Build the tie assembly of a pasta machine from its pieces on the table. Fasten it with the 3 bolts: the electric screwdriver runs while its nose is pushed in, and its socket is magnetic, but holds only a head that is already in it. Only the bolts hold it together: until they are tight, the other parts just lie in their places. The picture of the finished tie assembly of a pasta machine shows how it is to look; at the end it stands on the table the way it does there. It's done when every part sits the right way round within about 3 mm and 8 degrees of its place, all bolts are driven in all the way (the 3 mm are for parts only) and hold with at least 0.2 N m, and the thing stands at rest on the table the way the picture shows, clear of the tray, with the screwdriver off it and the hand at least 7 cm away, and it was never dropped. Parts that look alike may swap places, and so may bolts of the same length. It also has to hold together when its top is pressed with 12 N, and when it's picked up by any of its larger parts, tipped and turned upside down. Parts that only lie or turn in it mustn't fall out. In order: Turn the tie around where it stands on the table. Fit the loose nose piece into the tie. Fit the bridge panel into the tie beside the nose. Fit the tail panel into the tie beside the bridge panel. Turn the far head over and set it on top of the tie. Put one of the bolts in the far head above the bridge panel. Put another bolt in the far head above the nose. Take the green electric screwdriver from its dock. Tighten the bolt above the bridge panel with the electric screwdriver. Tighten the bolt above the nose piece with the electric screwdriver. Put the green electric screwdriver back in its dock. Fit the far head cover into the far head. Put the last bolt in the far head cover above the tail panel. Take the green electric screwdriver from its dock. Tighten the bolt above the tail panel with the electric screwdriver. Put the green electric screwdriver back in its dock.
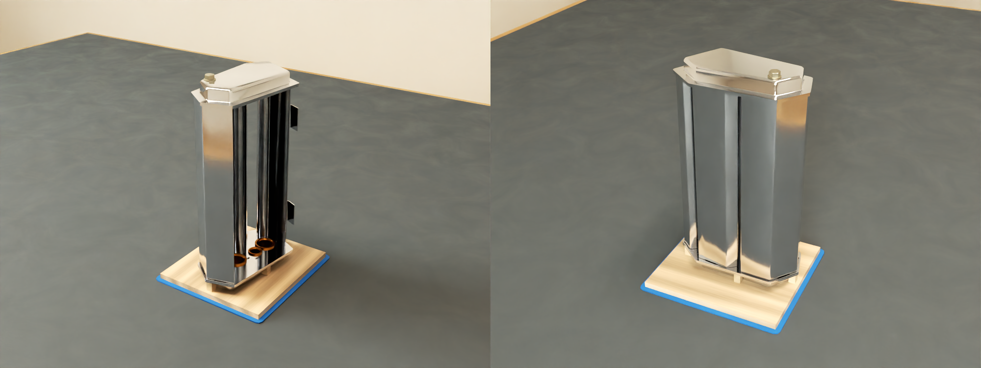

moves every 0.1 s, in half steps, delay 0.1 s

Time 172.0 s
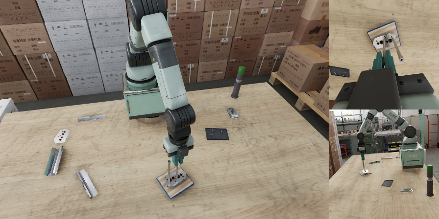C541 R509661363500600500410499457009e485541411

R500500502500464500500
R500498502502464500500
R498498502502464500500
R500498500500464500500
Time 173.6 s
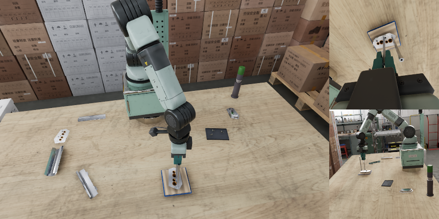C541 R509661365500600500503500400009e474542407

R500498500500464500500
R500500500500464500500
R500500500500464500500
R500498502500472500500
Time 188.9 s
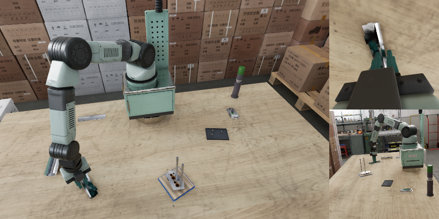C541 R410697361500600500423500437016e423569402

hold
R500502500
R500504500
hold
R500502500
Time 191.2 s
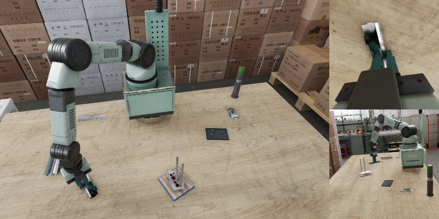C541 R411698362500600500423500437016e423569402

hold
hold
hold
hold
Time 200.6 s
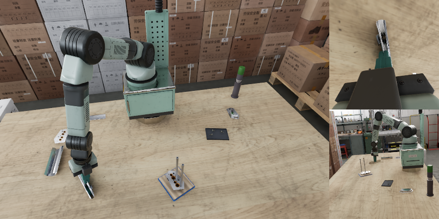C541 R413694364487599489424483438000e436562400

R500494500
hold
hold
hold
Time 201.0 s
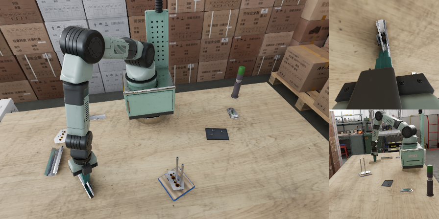C541 R413693364487599489424483438000e436561400

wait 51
R498498500
R498492500
R500484500
R500472500
R502464498502502498500
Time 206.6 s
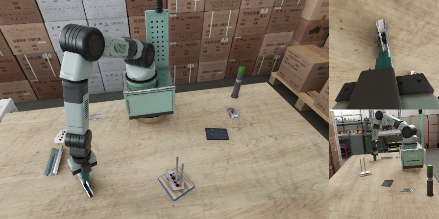C541 R413691364487598489424483438000e436560401

R509456494503510495500
R517456491505518493500
R526472487506526489500
R530492487508530485500
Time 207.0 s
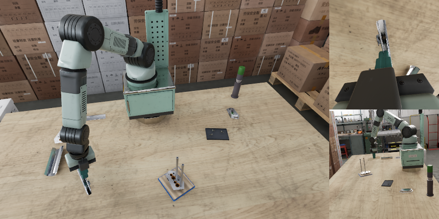C541 R416682362490599493417488445000e436554405

R536498484509532482500
R536498486510532484500
R534496486510532484500
R536496486511532482500
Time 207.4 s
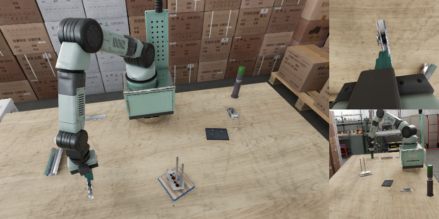C541 R424681359503600502405503469000e434556403

R535496488511532484500
R535498488511532484500
R534496486513532484500
R534496486513530484500
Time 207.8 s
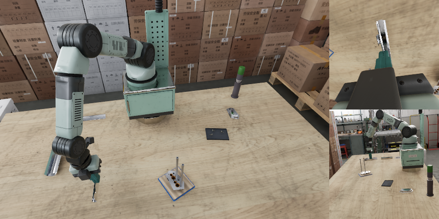C541 R431681356515599508402515491000e434559402

R536496486513530482500
R536496486515530481500
R536496486517528483500
R536494486517528483500
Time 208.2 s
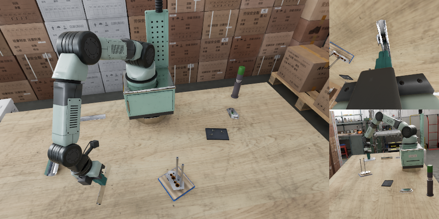C541 R439680353530594514405527516000e433564400

R535494488517528481500
R534494486517528481500
R534494486519528481500
R535494488519526481500
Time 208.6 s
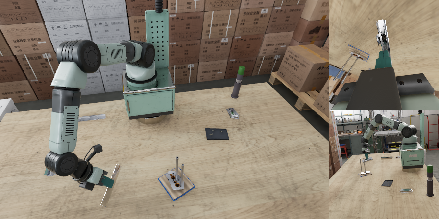C541 R446678351546587518415536539000e432570397

R535494488519524481500
R536494486519524481500
R536494486521526480500
R536494486523524480500
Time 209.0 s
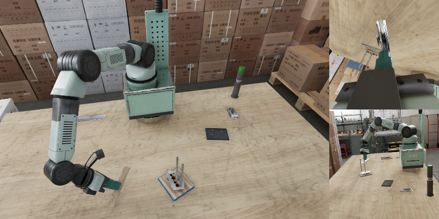C541 R455677347563575521432539562000e430578395

R536494486523522478500
R536492486523522478500
R534492486523520478500
R534492484523520478500
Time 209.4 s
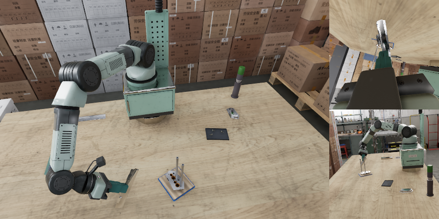C541 R462675345575562521448537577000e429585393

R534492484525520478500
R534492484525518478500
R532490486522516476500
R532488486522516476500
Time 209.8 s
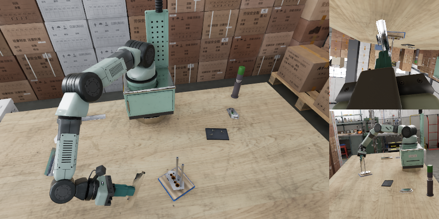C541 R470674341589542520467528590000e429597392

R534488486524516476500
R536492486526514475500
R536492484524512474500
R534490484524512474500
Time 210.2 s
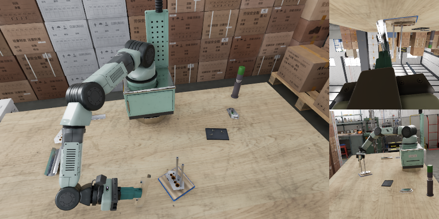C541 R478671338596521516481514597000e429607391

R530490485522510474500
R526490487520508476500
R523492490515506481500
R515496493510506488500
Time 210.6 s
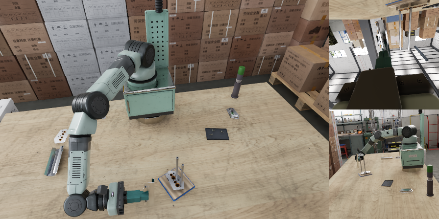C541 R484669335599503511488502599000e431616391

R508498497505504493500
hold
hold
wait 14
R507500503
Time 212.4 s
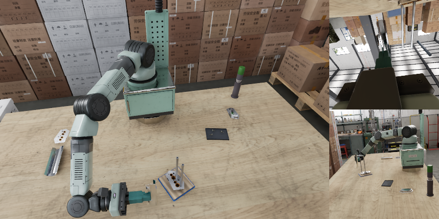C541 R485669335600500510490500600000e431617391

R526502512
R548504518
R563508524
R574510530
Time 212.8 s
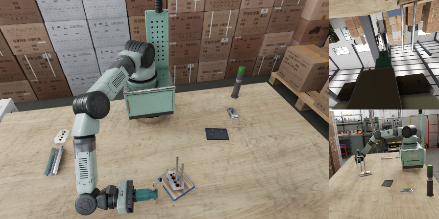C541 R494670338600500510490500600000e432613390

R579510535
R575510538
R563510536
R548508532
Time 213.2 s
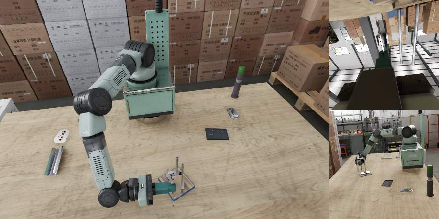C541 R510673346600500510490500600000e435609389

R529506528
R514504524
R499502520
R491502518
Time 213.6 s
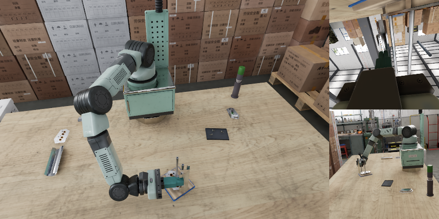C541 R514673352600500510490500600000e435607389

R488504514
R490502512
R493502509
R495502505
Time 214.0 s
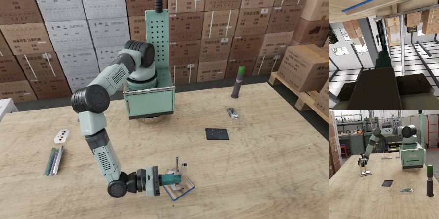C541 R512674354600500510490500600000e433607390

R496502503500500502500
R498500500498500502500
R498500500
R498502500498500502500
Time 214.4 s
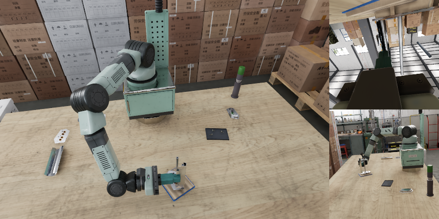C541 R511674355600501510490501600000e432606390

hold
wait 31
R500498500
R498498500
hold
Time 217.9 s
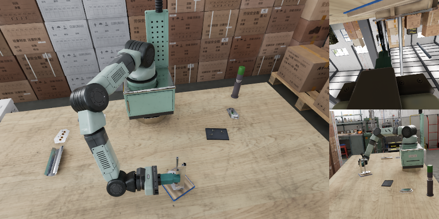C541 R511674355600502510490501600000e432605390

R498500498
hold
R500502500
hold
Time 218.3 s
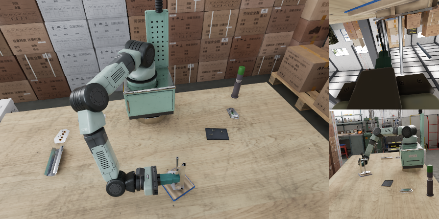C541 R511674355600502510490501600000e432606390

R500504500
hold
R500500500
hold
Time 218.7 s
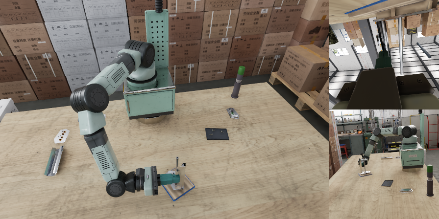C541 R511675355600502510490501600000e432606390

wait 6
R500500500498500500500
R502500502496500501500
R504502499
R504502499498500502500
R504502499498500502500
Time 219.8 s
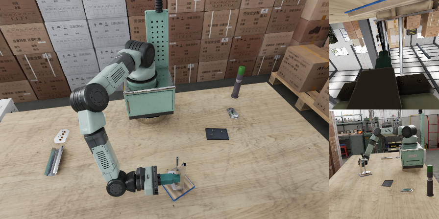C541 R511675355600502510490503599000e432606390

R502502500
R502502498498500500500
R504502497
hold
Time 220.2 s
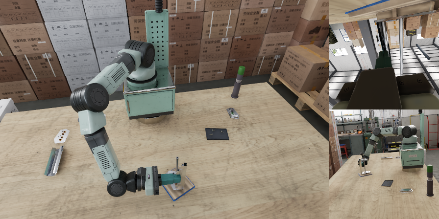C541 R512675355599503510490504599000e433606390

R502502500
hold
R500502502
hold
R500502502500500500500
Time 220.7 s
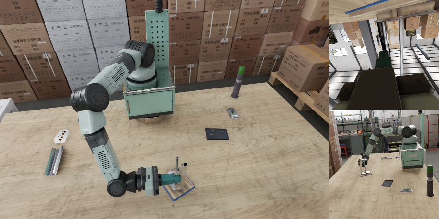C541 R512675355599503510490504599000e433605390

R500502502
R501502504502500500500
hold
R501504504
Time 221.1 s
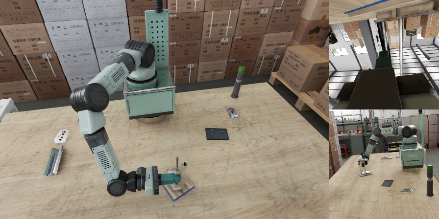C541 R512675355599503510490503599000e432605390

hold
R500502502504498497500
hold
R500502500504496499500
hold
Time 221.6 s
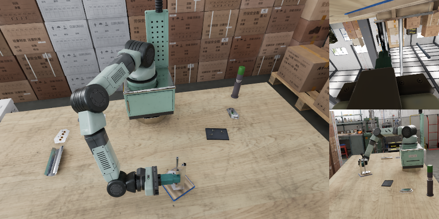C541 R511675355599502510490502599000e433607390

R500502502502500500500
R500502502502504500500
R500502502502504500500
R500502502502502500500
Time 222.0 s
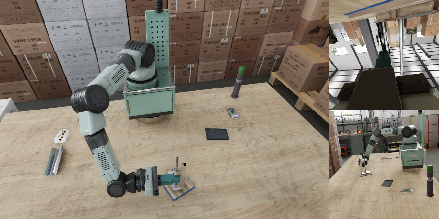C541 R511675355600501509491502600000e432607390

R500502500
hold
R500502500502498500500
hold
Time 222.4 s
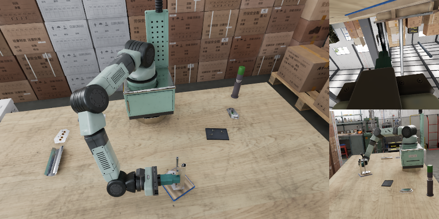C541 R511675354600500508492501600000e432607390

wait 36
R500502502
R498502502498498500500
R498502502498498498514
R498502502500500498509
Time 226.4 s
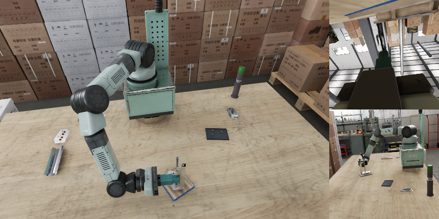C541 R511675355600500509491502600000e432608390

R500502500500500500500
R500502500
R500500500
hold
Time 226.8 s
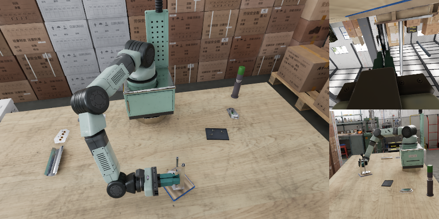C541 R511676355600499510490502600008e432608390

hold
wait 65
R496500499
R484498499
R469494497
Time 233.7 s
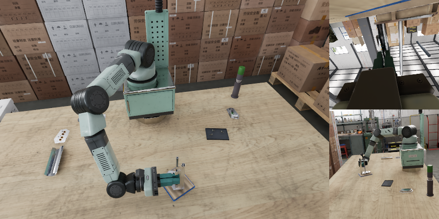C541 R510676355600499510490502600008e431608390

R461484494
R453472498500500502540
R442454504501500506540
R433448509502498512540
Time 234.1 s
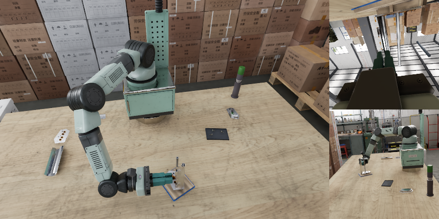C541 R501671354600500509491502600008e426601393

R427468522502496522534
R418492534503496532500
R417502536504496536500
R413502539504496538500
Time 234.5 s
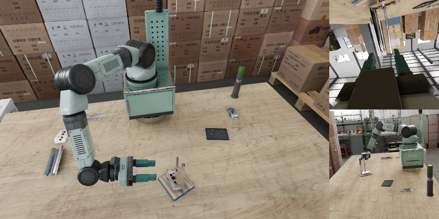C541 R486665358598515511489499599049e422588396

R416504541502496538500
R416504541502494536500
R412504545502496538500
R411506551502496538500
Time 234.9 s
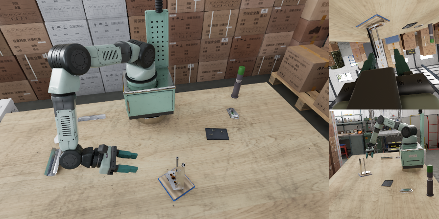C541 R465666368588545515487493599049e421569403

R414506555502496538500
R417506561502496536500
R420506566502496536500
R419506572502496536500
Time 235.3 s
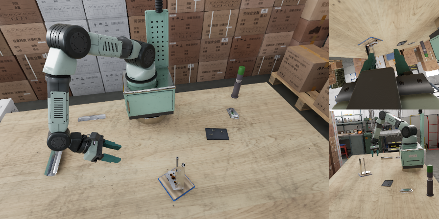C541 R446667381572567517488488599049e423557409

R422506576500496535500
R424508578499496533500
R428506577499496531500
R428504579499496531500
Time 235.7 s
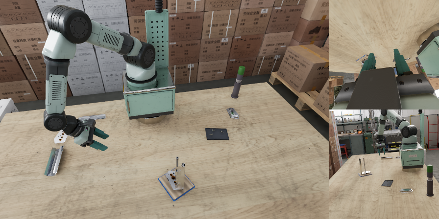C541 R429668397553583518489486598049e425547416

R432502578497496529500
R432502578496496527500
R434502578496496525500
R435504582496496525500
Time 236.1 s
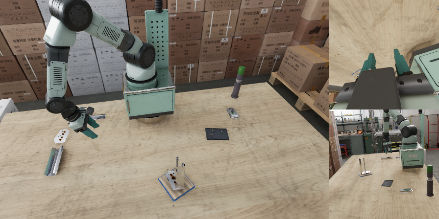C541 R414669414534592516490486599049e424541424

R441504585496494523500
R446504588493494521500
R450508589493496519500
R453514595493496519500
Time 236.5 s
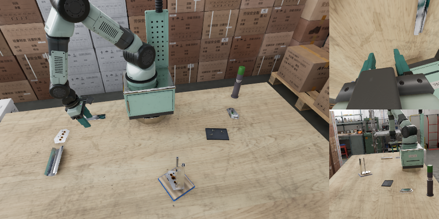C541 R401670433518598513488490599049e420537434

R465520593491496518500
R473522592490496516500
R476524589490496512500
R477522581489496510500
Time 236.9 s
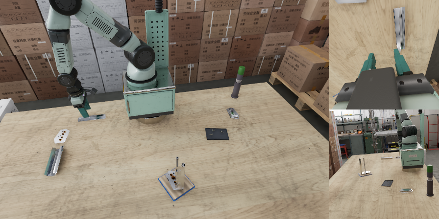C541 R394674453506600506486495599049e409537452

R482518564491496510500
R489512542495498507500
R493506521
hold
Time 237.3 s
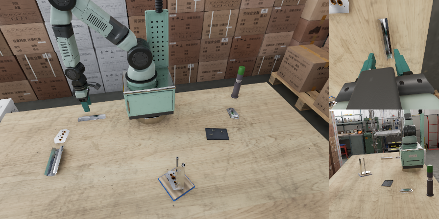C541 R390678466500600500484500599049e403539466

hold
hold
hold
hold
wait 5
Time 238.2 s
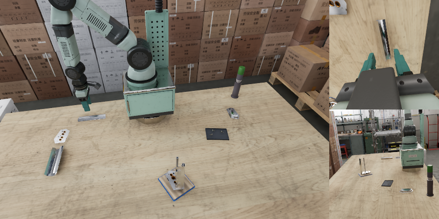C541 R390678466500600501484499599049e403539466

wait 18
R502506500498500500497
R502524502498500500507
R502542502500500500500
R502554502
R502558502
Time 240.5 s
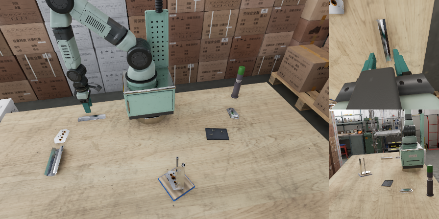C541 R391684466500600500484500599046e397546467

R502552500
R500540498
R500536500
R500530502
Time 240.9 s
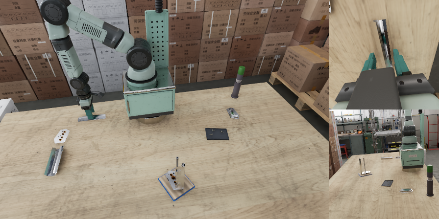C541 R391695466500600500484500599046e389556467

R500516500
hold
hold
hold
